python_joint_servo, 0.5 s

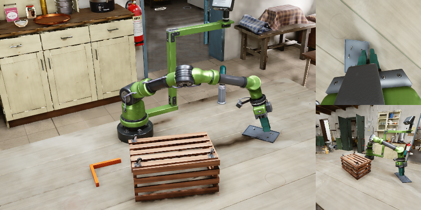R joints -25 60 57 75 -81 66 23, 341 488 73, 23 24 -94, 75 -66 1, 12. Camera 1514 -548 981, -81 36 -46, 42 90 -4
arm.servo_j([-0.445, 1.039, 0.992, 1.303, -1.420, 1.147, 0.404])
arm.gripper.move(0.012)

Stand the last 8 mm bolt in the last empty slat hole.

arm.servo_j([-0.575, 1.168, 0.989, 1.027, -1.351, 1.300, -0.042])
